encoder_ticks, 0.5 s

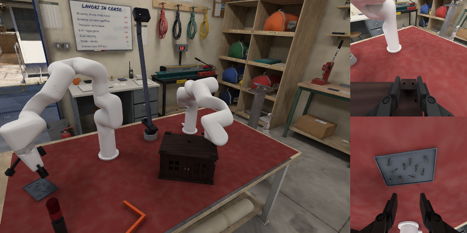R joints -64 1 -9 139 0 53 0, 164 -676 95, -6 19 -98, -96 -29 0, 45. L joints 40 47 -19 65 -6 130 158, 448 175 210, -69 56 -46, 63 77 0, 32. Camera 1110 -556 762, -74 52 -42, 55 83 5
1318,2054,1948,3625,2048,2649,2047,45,2504,2585,1833,2785,1982,3532,3848,32

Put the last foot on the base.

1318,2054,1948,3624,2048,2649,2047,45,2505,2586,1833,2790,1983,3526,3850,21
